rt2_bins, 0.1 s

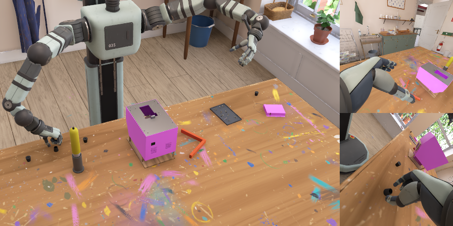R 405 -418 37, 0 0 -100, 20 98 0, 19, tips 12 17 105, 13 61 105, 5 36 62, -8 34 56. L 550 377 390, -16 -77 -61, -98 21 0, 81, tips 13 10 103, 18 -89 104, 3 -89 105, -11 -90 102. Base. Camera 1664 -603 1218, -67 40 -63, 47 88 7

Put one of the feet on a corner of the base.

0 128 129 123 128 128 128 198 128 128 128 128 128 128 128 128 128 128 128 128 128 128 128 128 128 128 0 128 128 128 128 128 128 128 128 128 128 128 128 128 128 128
